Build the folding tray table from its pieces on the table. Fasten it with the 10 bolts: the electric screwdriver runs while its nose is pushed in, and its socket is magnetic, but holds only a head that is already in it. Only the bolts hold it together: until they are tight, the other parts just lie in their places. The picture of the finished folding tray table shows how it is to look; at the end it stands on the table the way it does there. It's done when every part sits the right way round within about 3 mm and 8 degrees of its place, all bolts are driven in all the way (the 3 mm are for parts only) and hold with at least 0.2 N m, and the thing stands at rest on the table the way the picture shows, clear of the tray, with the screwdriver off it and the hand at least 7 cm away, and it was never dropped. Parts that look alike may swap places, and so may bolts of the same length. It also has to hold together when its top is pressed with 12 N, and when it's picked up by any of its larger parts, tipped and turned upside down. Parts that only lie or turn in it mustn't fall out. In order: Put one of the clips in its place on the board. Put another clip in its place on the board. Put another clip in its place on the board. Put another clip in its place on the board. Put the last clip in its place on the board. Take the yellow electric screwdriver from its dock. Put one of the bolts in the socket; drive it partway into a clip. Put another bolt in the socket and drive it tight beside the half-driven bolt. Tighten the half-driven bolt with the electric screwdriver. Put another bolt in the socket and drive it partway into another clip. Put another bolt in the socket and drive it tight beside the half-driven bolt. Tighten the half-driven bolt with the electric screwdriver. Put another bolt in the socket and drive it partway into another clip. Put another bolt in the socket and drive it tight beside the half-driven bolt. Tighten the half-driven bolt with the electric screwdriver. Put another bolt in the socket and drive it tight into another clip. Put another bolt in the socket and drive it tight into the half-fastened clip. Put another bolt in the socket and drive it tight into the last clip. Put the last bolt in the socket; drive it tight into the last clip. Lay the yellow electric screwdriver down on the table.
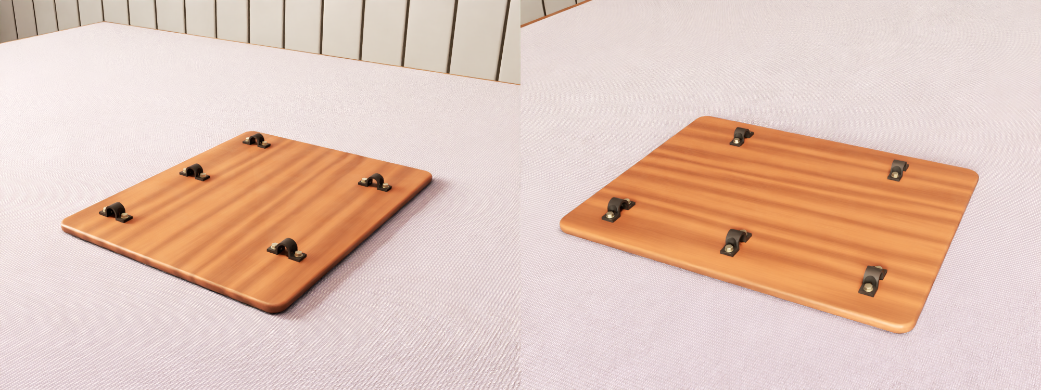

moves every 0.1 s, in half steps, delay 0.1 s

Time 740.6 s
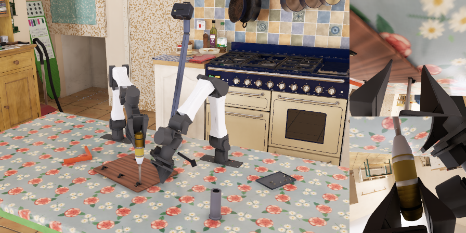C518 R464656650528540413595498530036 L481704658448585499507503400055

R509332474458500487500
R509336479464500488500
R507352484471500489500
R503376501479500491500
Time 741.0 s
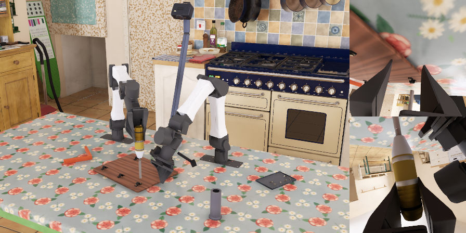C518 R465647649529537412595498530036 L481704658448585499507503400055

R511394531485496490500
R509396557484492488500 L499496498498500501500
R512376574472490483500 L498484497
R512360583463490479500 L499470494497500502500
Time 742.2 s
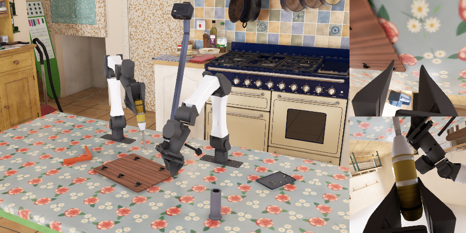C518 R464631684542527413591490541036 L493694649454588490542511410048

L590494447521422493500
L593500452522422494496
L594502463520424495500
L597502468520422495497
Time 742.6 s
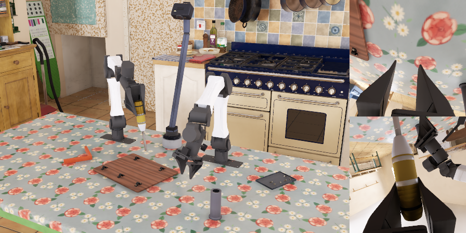C518 R464633685542527413591489541036 L510693640464591480581519444041

L597502473520420495500
L597502477520422498497
L598502482518422499500
L597504484518422499496
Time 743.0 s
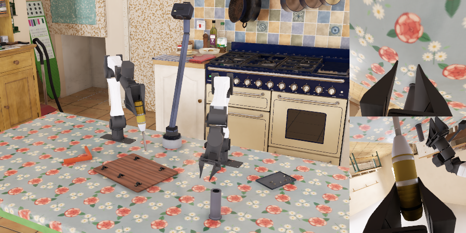C518 R464633685542527413591489541036 L529693634477594476597523496035

L596504487518422499500
L599504492518420499497
L600502499516420500500
L603504504514420501497
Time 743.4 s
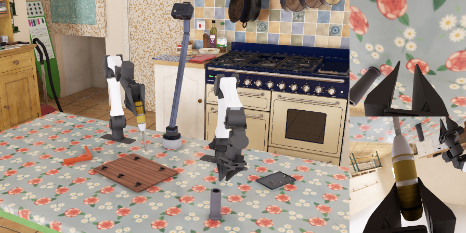C518 R464633685542527413591489541036 L547693632489597477585521548028

L602506509514420501500
L603506515514420501496
L604504522514420501500
L605504528514420501497
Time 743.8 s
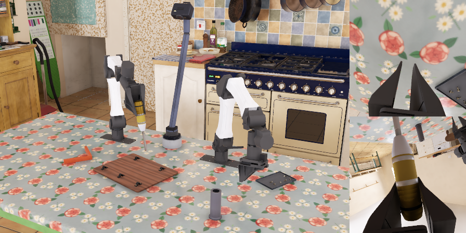C518 R464633685542527413591489541036 L569694635501598482542516589021

L598504532512422500500
L597504537512422500497
L596506544513422502500
L594510553513424502497
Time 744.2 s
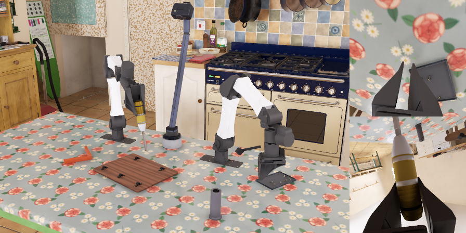C518 R464633685542527413591489541036 L588695641507599491491510599015

L582514555513430502500
L567522549512440500500
L542536534509460500500
L521546520504478500500
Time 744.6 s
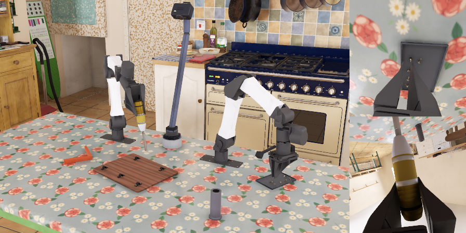C518 R464633685542527413591489541036 L601697649509600498456506590012

L508546514
L505536509
hold
hold
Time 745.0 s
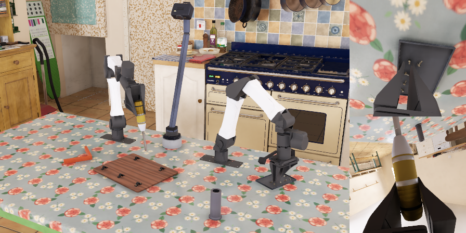C518 R464633685542527413591489541036 L602703650509600499451505587012

L503510505
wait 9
L502506503
L503504501
L503502501500498500500
L503500501
L500510500504500503500
L497518504506500506500
L500518504
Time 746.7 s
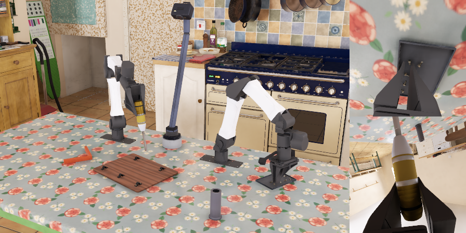C518 R464633685542527413591489541036 L602704650508600499451504587012

L500514500504500503500
L498512501504500503500
L499512503
L501510502504500503500
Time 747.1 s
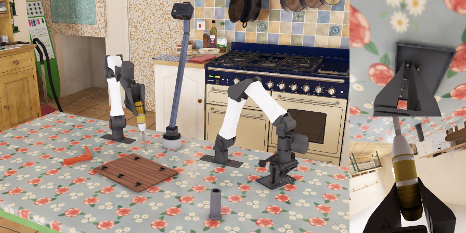C518 R464633685542527413591489541036 L601706650506600502451501587012

hold
hold
hold
hold
hold
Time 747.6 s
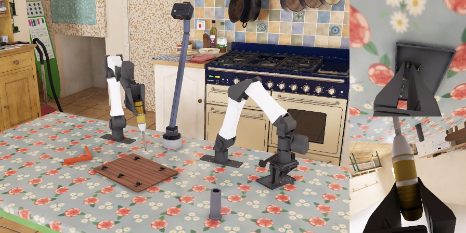C518 R464633685542527413591489541036 L601706650505600502451501587012

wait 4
L501510502503500501497
hold
L501510502501500502497
hold
L500510500503500501497
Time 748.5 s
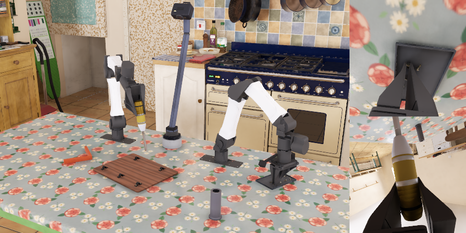C518 R464633685542527413591489541036 L601706651505600502451501587007

hold
hold
L501510502501498502507
hold
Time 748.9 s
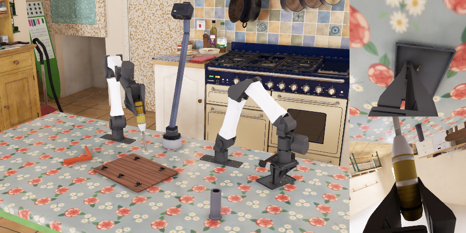C518 R464633685542527413591489541036 L601706651505600502451501587006

L500510500503500501500
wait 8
L503502501
L504486500499500498500
L504476503
L504478516499498498500
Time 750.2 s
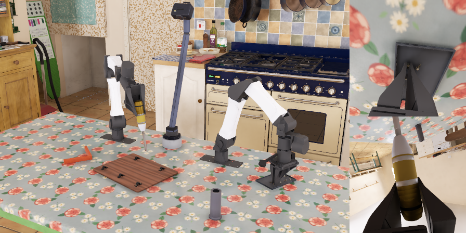C518 R464633685542527413591489541036 L601705651505600502451500587006

L508480530499496498500
L517486539498496497500
L516496541498496497500
L513504539499496498500
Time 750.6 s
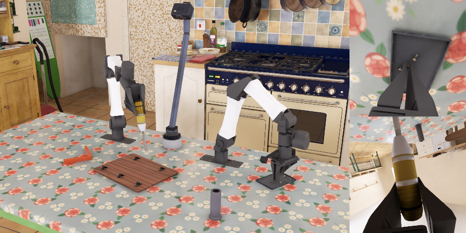C518 R464633685542527413591489541036 L604703656506600502449502586006

L508510530500498500500
L503516517501500502500
L500518509501500502500
L500516504
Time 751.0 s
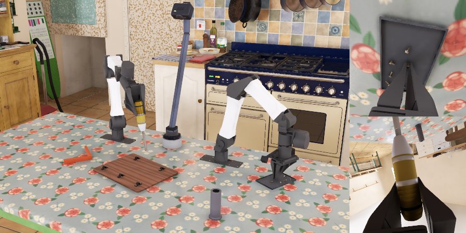C518 R464633685542527413591489541036 L604705660505600503448500585006

L500516504
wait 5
L501506502
L502496499499500498514
L503490498498500497508
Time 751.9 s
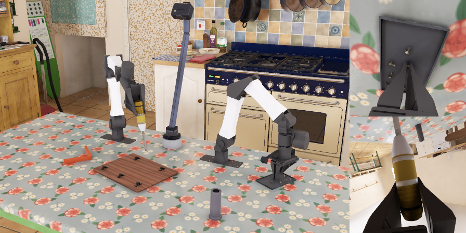C518 R464633685542527413591489541036 L604706660505600502447501585006

hold
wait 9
L505486497
L505480497
L507476496
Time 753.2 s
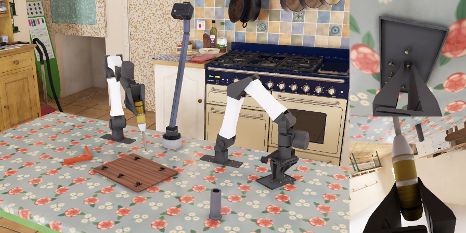C518 R464633685542527413591489541036 L604706660505600503448501585014

L507474496498498497503
L509478500498488492500
L510484501499478487497
L510492506501470486500
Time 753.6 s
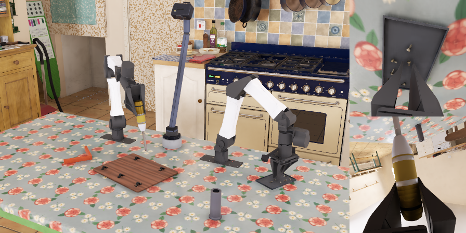C518 R464633685542527413591489541036 L605703660507600502446502584017

L508500507501470486500
L506502503500478488497
hold
hold
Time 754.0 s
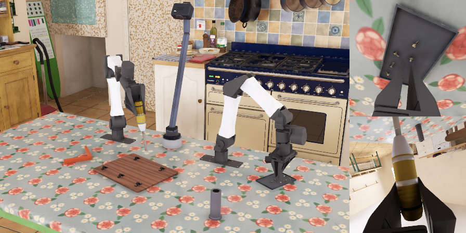C518 R464633685542527413591489541036 L606703661513599505431506573011

hold
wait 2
L502496499500500496503
hold
L503496498500498496497
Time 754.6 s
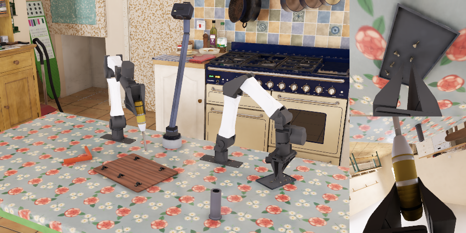C518 R464633685542527413591489541036 L606703661513599505431506572014

hold
L502496499500500496500
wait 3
L503498501501502497500
L504498503503504496500
L504498503503506496500
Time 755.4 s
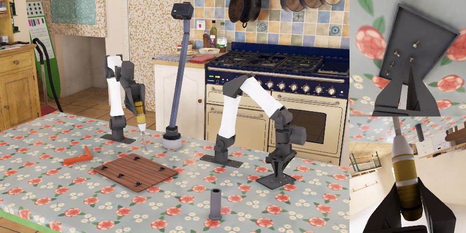C518 R464633685542527413591489541036 L607703661513599505431506572011

L504502503503506498500
L499512503504504503500
L497520502506502506500
L496520500506502506500
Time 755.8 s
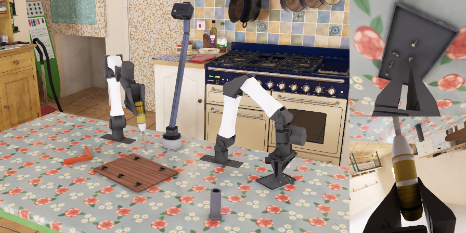C518 R464633685542527413591489541036 L606704662513599506432504573011

L498514501505502504500
L500510500504502503500
L500510500
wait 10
L500510500504502503489
hold
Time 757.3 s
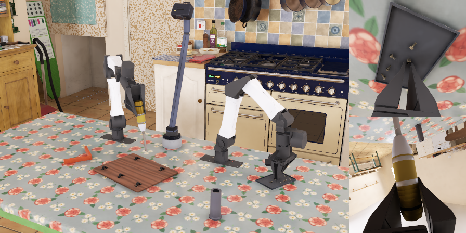C518 R464633685542527413591489541036 L606706662511599508432501573011

hold
hold
hold
hold
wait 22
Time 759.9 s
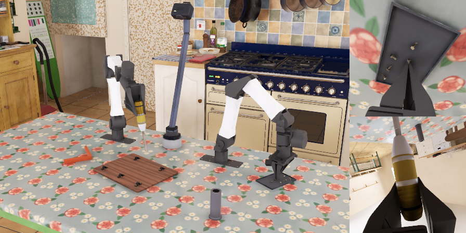C518 R464633685542527413591489541036 L606706662510599508432501573001

hold
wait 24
R508408498 L500492500500502500500
R507406496 L503468496499502498500
R507402496 L499446489496504497500
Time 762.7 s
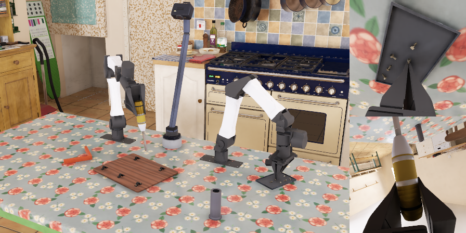C518 R464633685542527413591489541036 L606705662510599508432501573001

R509400495469498485500 L494430481495506498500
R509398495 L473434465490512503500
L450450448488518507500
R507400492 L427474436487526514500
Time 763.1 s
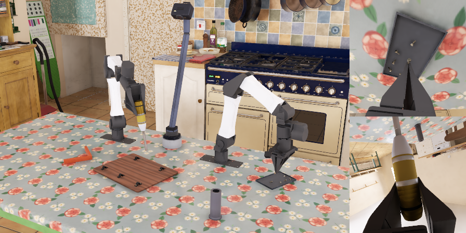C518 R464632685543526413590489541036 L603696658508600505435501576001

L410490427488530520500
R508404491 L400496425488532523500
R508406489 L395502428488532523500
L386506440489532525500
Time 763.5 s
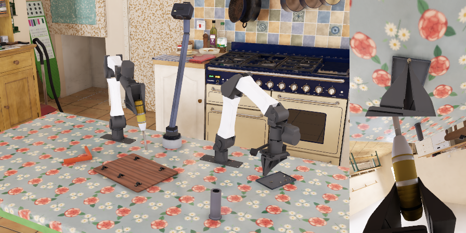C518 R464632685543526413590489541036 L586694644497600496452502588001

R510408490472498486500 L382510450490530524500
R509410488 L377510461493530525500
L372512473496532525500
L371508483499532526500
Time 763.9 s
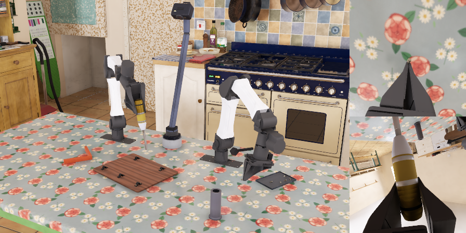C518 R464631685543526413590489541036 L563694635480598492472502596001

L374506488499532526500
L375504499499530526500
L376504508501530527500
L377504519503530526500
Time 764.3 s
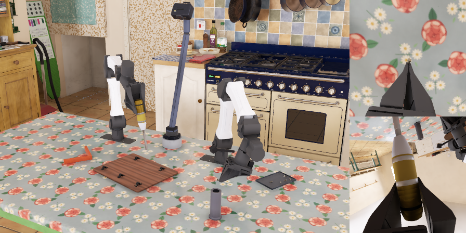C518 R464631685543525413590489541036 L539694633463593497494501600001

L380504524503530526500
L383504534505530525500
L386504539507530524500
L387502548508532526500
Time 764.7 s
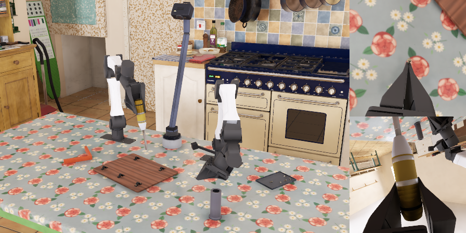C518 R464631685543525413590489541036 L516694638449586507515501599001

L394498556509532525500
L398494564511530524500
L402492571511532524500
L409492579513532523500
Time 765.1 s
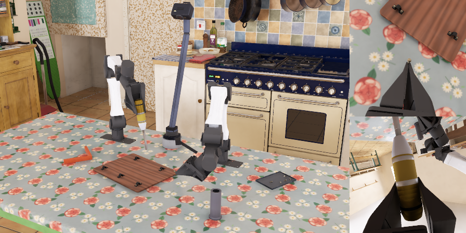C518 R464631685543525413590489541036 L495692649439576523536500593001

L415492582515530522500
L421490588515530522500
L425490591515530519500
L436490586516528516500
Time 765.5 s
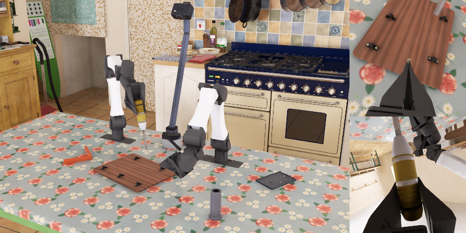C518 R464631685543525413590489541036 L479689665436564542554500584001

L448490578515524514500
L462488558509516511500
L473484538502508508500
L482484521
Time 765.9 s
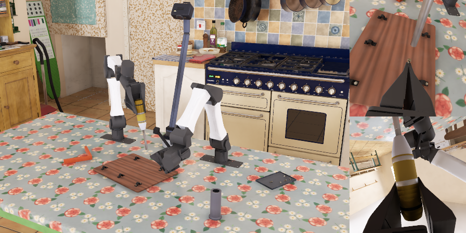C518 R464631685543525413590489541036 L470686678438556555566499575001

L487484514
L488486511498502505500
L492488509
L494488506
